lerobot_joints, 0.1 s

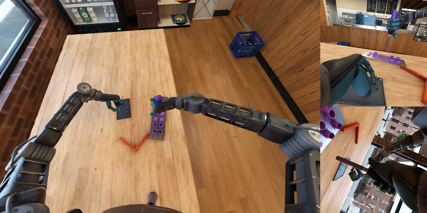R joints 76 39 -100 104 -4 22 -7, 482 87 207, 59 78 -23, -79 61 2, 0, tips 66 95 79, 21 30 72, 5 27 64, -12 29 63. L joints 24 49 -28 76 112 -83 -43, 455 292 57, -49 -45 -74, -58 81 -10, 0, tips 18 -38 106, 20 -51 107, 7 -45 62, -10 -43 56. Torso joints 324. Base. Head 7 66. Camera 219 7 706, 41 5 -91, 12 -99 0
{"right_j1.pos": 75.8, "right_j2.pos": 38.5, "right_j3.pos": -99.9, "right_j4.pos": 104.0, "right_j5.pos": -4.2, "right_j6.pos": 22.2, "right_j7.pos": -7.2, "right_grip.pos": 0, "right_thumb_x.pos": 66.3, "right_thumb_y.pos": 95.0, "right_thumb_z.pos": 78.7, "right_index_x.pos": 21.0, "right_index_y.pos": 29.8, "right_index_z.pos": 72.0, "right_middle_x.pos": 4.8, "right_middle_y.pos": 27.1, "right_middle_z.pos": 64.2, "right_ring_x.pos": -11.7, "right_ring_y.pos": 29.5, "right_ring_z.pos": 63.2, "left_j1.pos": 23.6, "left_j2.pos": 49.4, "left_j3.pos": -28.4, "left_j4.pos": 75.7, "left_j5.pos": 112.4, "left_j6.pos": -83.3, "left_j7.pos": -43.3, "left_grip.pos": 0, "left_thumb_x.pos": 17.9, "left_thumb_y.pos": -38.4, "left_thumb_z.pos": 105.8, "left_index_x.pos": 20.1, "left_index_y.pos": -51.1, "left_index_z.pos": 107.4, "left_middle_x.pos": 6.6, "left_middle_y.pos": -45.1, "left_middle_z.pos": 62.3, "left_ring_x.pos": -10.2, "left_ring_y.pos": -42.8, "left_ring_z.pos": 55.8, "t1.pos": 324.2, "forward.pos": 0.0, "left.pos": 0.0, "turn_left.pos": 0.0, "pan.pos": 7.0, "tilt.pos": 65.6}

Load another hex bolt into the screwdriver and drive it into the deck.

{"right_j1.pos": 67.8, "right_j2.pos": 33.6, "right_j3.pos": -91.9, "right_j4.pos": 101.2, "right_j5.pos": -3.3, "right_j6.pos": 22.5, "right_j7.pos": -13.4, "right_grip.pos": 0, "right_thumb_x.pos": 64.4, "right_thumb_y.pos": 95.7, "right_thumb_z.pos": 79.4, "right_index_x.pos": 21.2, "right_index_y.pos": 30.0, "right_index_z.pos": 67.2, "right_middle_x.pos": 4.9, "right_middle_y.pos": 30.1, "right_middle_z.pos": 60.4, "right_ring_x.pos": -11.6, "right_ring_y.pos": 32.1, "right_ring_z.pos": 58.9, "left_j1.pos": 18.3, "left_j2.pos": 49.8, "left_j3.pos": -24.5, "left_j4.pos": 76.2, "left_j5.pos": 117.6, "left_j6.pos": -78.7, "left_j7.pos": -38.2, "left_grip.pos": 0, "left_thumb_x.pos": 18.8, "left_thumb_y.pos": -43.4, "left_thumb_z.pos": 103.9, "left_index_x.pos": 20.2, "left_index_y.pos": -46.4, "left_index_z.pos": 105.4, "left_middle_x.pos": 6.6, "left_middle_y.pos": -45.1, "left_middle_z.pos": 62.7, "left_ring_x.pos": -10.1, "left_ring_y.pos": -42.8, "left_ring_z.pos": 55.7, "t1.pos": 324.2, "forward.pos": 0.0, "left.pos": 0.0, "turn_left.pos": 0.0, "pan.pos": 7.0, "tilt.pos": 65.6}
